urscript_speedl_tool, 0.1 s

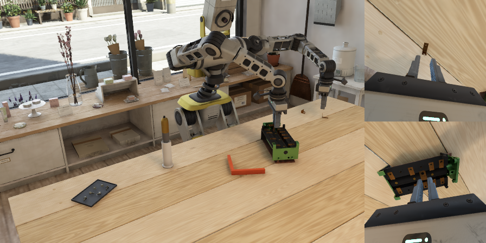R 372 634 1396, 4 99 11, -7 -11 99, 13. L 698 693 1726, 0 100 0, -48 0 -88, 26. Base. Camera 760, -2 40 92, 100 5 0

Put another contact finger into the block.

speedl(in_tool([-0.003, -0.008, 0.033, 0.06, -0.01, 0.05]), a=5) # right
rq_move(255) # right
speedl(in_tool([0.000, 0.000, 0.000, 0.00, 0.00, 0.00]), a=5) # left
rq_move(194) # left
set_base([0.000, 0.000, 0.00])
